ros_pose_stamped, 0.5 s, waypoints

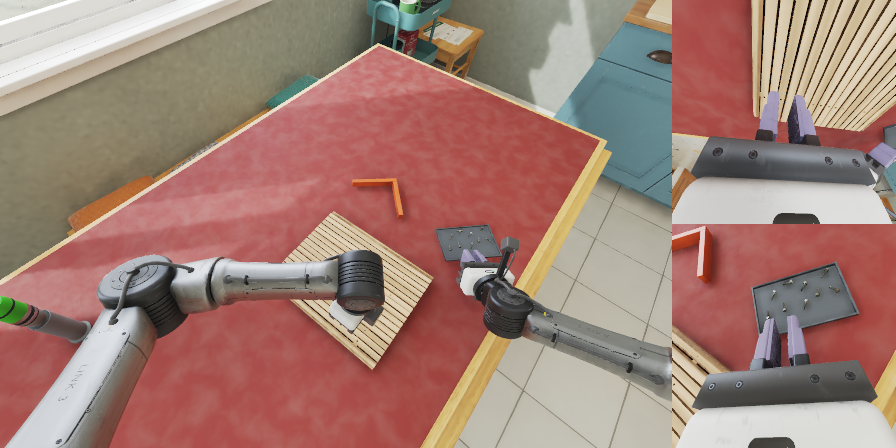R 530 -325 47, 87 -3 -50, -3 -100 0, 13. L 392 -39 88, -1 -1 -100, 78 -63 0, 16. Base. Head 0 58. Camera 229 0 680, 54 0 -84, 0 -100 0
right_pose: {position: {x: 0.5302, y: -0.3250, z: 0.0465}, orientation: {x: 0.866, y: -0.011, z: 0.500, w: 0.008}}
right_gripper: {position: 0.0126}
left_pose: {position: {x: 0.3916, y: -0.0389, z: 0.0876}, orientation: {x: 0.903, y: 0.430, z: -0.006, w: 0.001}}
left_gripper: {position: 0.0158}
base: {forward: 0.0000, left: 0.0000, turn_left: 0.000}
head: {pan: -0.004, tilt: 1.006}

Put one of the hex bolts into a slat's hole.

right_pose: {position: {x: 0.5827, y: -0.3258, z: 0.0293}, orientation: {x: 0.866, y: -0.003, z: 0.500, w: 0.003}}
left_pose: {position: {x: 0.3918, y: -0.0388, z: 0.0877}, orientation: {x: 0.903, y: 0.430, z: -0.006, w: 0.001}}
base: {forward: 0.0001, left: 0.0002, turn_left: 0.000}
head: {pan: -0.007, tilt: 1.006}
